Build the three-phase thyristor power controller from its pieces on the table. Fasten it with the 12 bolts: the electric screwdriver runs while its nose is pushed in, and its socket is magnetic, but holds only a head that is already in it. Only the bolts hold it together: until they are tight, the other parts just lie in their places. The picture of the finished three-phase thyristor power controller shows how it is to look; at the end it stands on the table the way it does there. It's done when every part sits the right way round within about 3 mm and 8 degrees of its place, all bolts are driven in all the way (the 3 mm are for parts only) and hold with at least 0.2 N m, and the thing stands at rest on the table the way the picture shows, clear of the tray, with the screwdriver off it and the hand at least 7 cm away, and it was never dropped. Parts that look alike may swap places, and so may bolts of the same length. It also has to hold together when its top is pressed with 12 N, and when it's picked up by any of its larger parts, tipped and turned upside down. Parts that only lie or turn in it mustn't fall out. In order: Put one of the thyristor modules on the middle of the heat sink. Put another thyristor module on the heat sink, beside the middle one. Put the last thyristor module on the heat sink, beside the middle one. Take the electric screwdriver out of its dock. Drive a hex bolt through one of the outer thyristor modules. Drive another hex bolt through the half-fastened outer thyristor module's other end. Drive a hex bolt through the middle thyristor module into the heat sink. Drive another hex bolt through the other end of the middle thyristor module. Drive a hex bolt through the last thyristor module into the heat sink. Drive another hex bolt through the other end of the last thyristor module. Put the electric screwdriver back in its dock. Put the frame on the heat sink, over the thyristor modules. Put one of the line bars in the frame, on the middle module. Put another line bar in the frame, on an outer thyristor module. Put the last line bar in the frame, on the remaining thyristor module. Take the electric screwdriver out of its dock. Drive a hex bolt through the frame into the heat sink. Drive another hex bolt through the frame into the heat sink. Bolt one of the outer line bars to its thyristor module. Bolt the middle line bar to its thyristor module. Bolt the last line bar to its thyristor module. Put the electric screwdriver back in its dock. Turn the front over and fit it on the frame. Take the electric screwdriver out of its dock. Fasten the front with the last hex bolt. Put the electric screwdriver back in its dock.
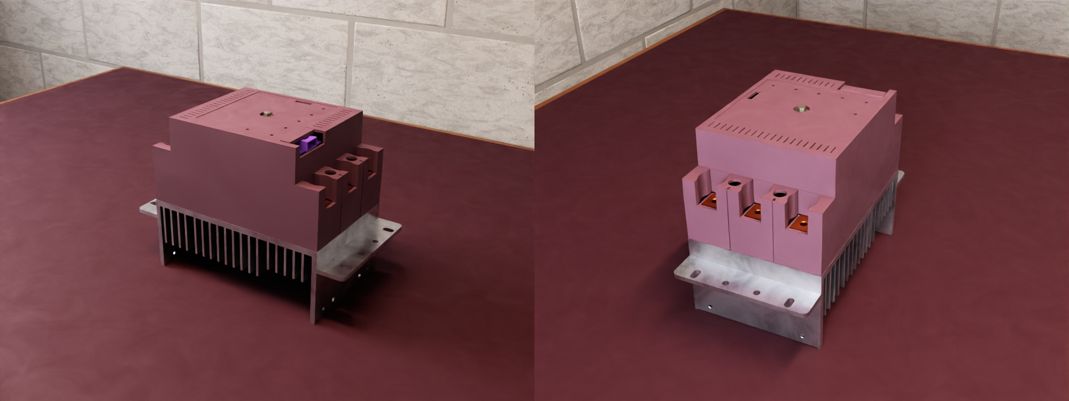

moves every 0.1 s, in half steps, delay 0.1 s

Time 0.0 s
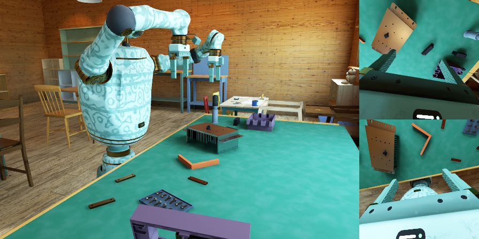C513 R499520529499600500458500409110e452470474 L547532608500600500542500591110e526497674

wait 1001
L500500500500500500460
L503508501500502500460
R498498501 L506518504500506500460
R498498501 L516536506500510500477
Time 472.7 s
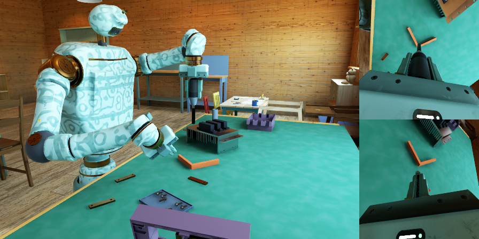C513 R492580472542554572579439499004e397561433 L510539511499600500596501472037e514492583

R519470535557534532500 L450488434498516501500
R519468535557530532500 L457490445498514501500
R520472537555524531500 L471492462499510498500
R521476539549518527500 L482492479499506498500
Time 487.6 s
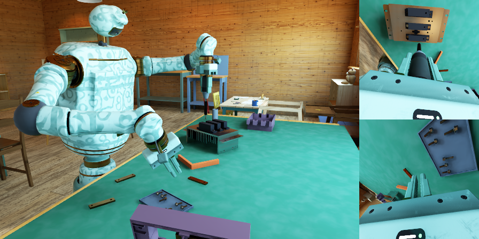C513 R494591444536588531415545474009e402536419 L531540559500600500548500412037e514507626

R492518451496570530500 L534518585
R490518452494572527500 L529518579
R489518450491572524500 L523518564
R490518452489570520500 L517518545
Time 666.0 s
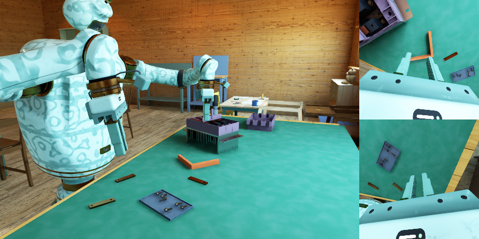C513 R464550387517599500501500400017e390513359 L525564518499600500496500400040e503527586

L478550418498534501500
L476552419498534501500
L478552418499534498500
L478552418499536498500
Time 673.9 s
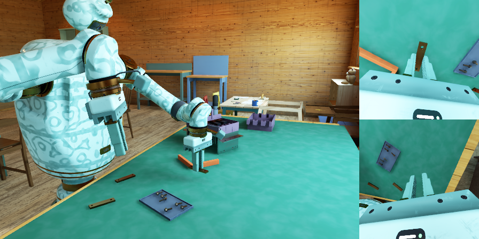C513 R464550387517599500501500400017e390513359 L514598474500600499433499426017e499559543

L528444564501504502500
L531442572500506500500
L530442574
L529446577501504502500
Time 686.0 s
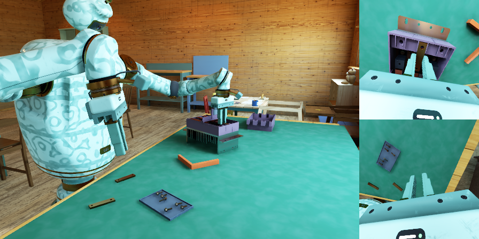C513 R464550387517599500501500400017e390513359 L549578556500600501421501439017e491541595

L500504500
hold
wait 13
L500504500501500502514
L500504500501500502505
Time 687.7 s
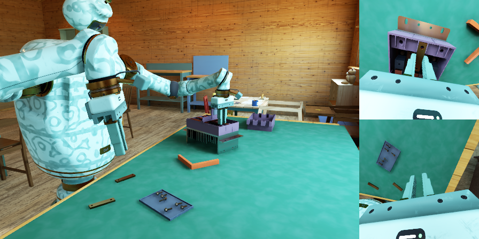C513 R464550387517599500501500400017e390513359 L549578556500600501421501439017e491541595

hold
L498498501
L498496501
L500492500
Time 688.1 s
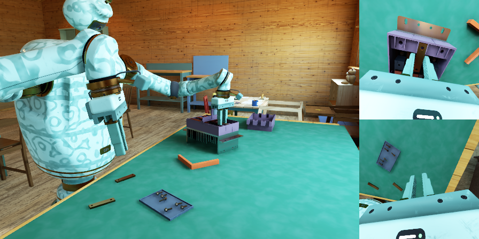C513 R464550387517599500501500400017e390513359 L549579556500600501421500439022e491541595

L500486500
L498474501
L498464501
L497460499
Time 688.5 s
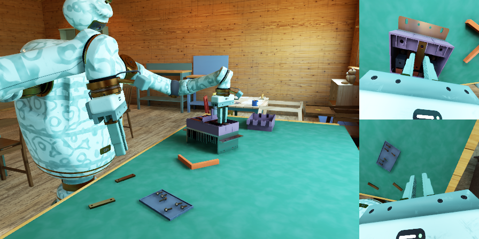C513 R464550387517599500501500400017e390513359 L549575556500600501421501438022e492539595

L498464501
L498474501
L498486501
L500494500
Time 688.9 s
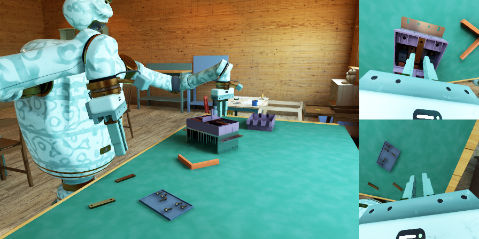C513 R464550387517599500501500400017e390513359 L549568556500600501421501439022e493534596

L500498500
hold
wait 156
L500498500
L500490500
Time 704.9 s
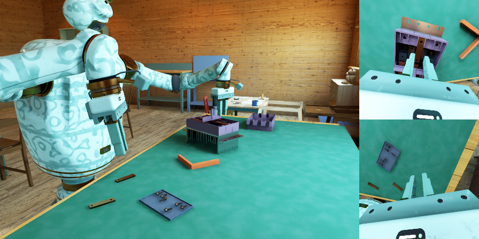C513 R464550387517599500501500400017e390513359 L549567556499600501421500439022e493534596

L500482500
L500468500
L500454500
L500448500e507460506
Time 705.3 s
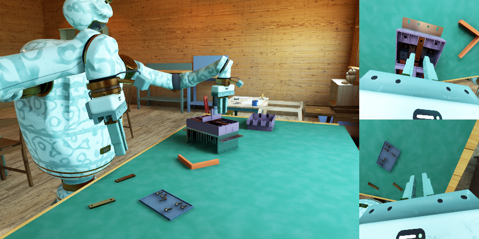C513 R464550387517599500501500400017e390513359 L549563556500600502421501438022e494531596

L499452503
L499466503
L500478500e502480504
hold
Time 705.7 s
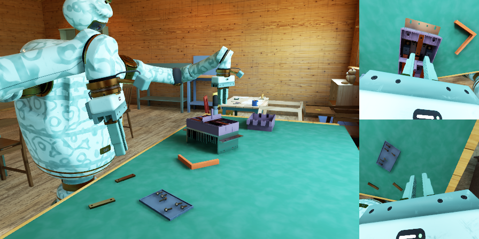C513 R464550387517599500501500400017e390513359 L549554556500600501421501439022e496524597

L498496501
hold
hold
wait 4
B497503500
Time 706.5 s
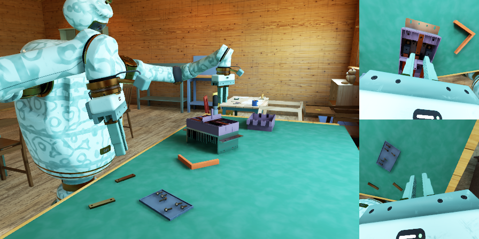C513 R464550387517599500501500400017e390514359 L549552556499600501421500439022e496522597

B490511500
B483519500
L497500508499500498500 B477525500
B473529501
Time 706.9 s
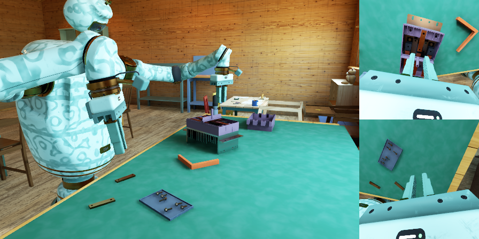C513 R462550393517599501501500400017e388514365 L548552562499600502421501439022e494522603

B472530501
L500498500 B474529500
B478525500
B484518500
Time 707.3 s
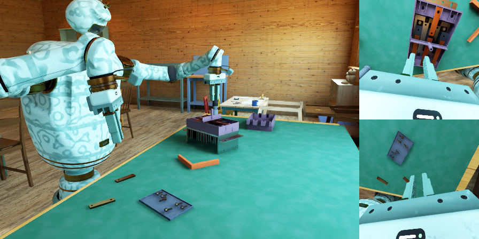C513 R457550410517599500501500400017e383514382 L542552579500600501421501438022e488522620

B491510500
hold
hold
hold
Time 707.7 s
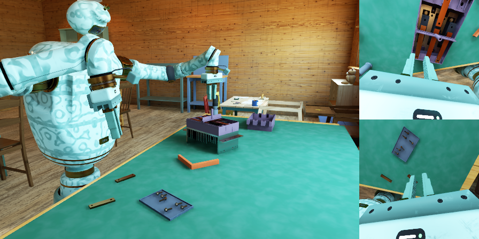C513 R455550417517599500501500400017e382514388 L540552586500600501421501438022e486522627

hold
hold
hold
hold
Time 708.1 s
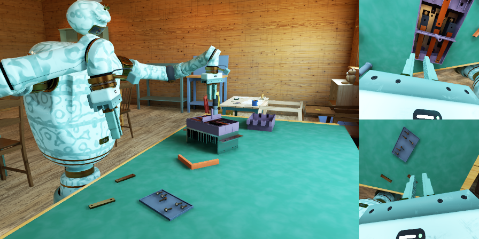C513 R455550417517599500501500400017e382514388 L540552586500600501421501438022e486522627

hold
hold
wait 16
L497500497500502500518
L490502491500504500500
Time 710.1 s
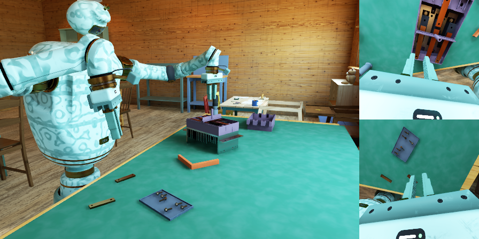C513 R455550417517599500501500400017e382514388 L540552586500600502421501439027e487522627

L481506480500508500500e496496506
L467512464500514500500
L454516448500520500500
L442520436498526501500
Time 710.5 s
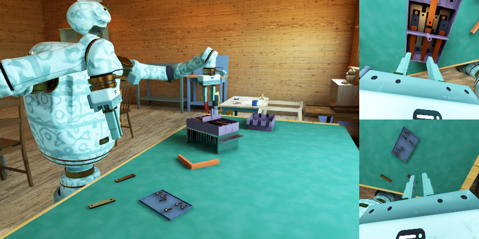C513 R455550417517599500501500400017e382514388 L535555579500600502416501446040e486522627

L436524427499530503500
L435526424499530503500
L435528424498530501500
L433528424498530501500
